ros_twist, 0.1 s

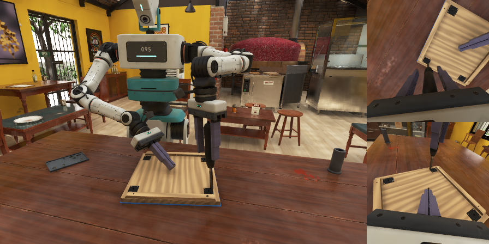R 490 187 45, 37 73 -57, 89 -46 0, 2. L 571 323 153, 5 8 -100, -75 -65 -9, 62. Base. Camera 1149 326 440, -94 -13 -31, -14 99 1

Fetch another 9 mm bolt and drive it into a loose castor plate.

right_twist: {linear: {x: -0.067, y: 0.051, z: -0.001}, angular: {x: 0.00, y: 0.00, z: 0.12}}
right_gripper: {position: 0.000}
left_twist: {linear: {x: -0.075, y: 0.061, z: 0.000}, angular: {x: 0.00, y: -0.01, z: 0.06}}
left_gripper: {position: 0.062}
cmd_vel: {linear: {x: 0.048, y: 0.000}, angular: {z: -0.16}}
